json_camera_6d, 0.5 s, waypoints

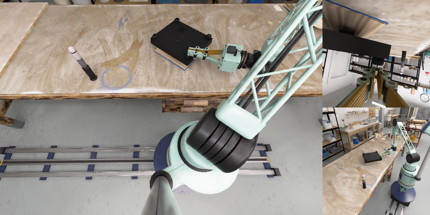R 172 -311 701, -93 -27 24, -35 86 -37, 6. Base. Head -26 65. Camera 653, 0 -42 -91
{"arm": {"position": [0.172, -0.311, 0.701], "rotation": [0.104, 0.430, 0.897, -0.346, 0.861, -0.372], "gripper": 0.006}, "base": [0.000, 0.000, 0.000], "head": [-0.454, 1.135]}

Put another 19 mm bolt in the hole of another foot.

{"arm": {"position": [0.171, -0.312, 0.701], "rotation": [0.104, 0.428, 0.898, -0.334, 0.865, -0.374], "gripper": 0.004}, "base": [0.000, 0.000, 0.000], "head": [-0.453, 1.135]}
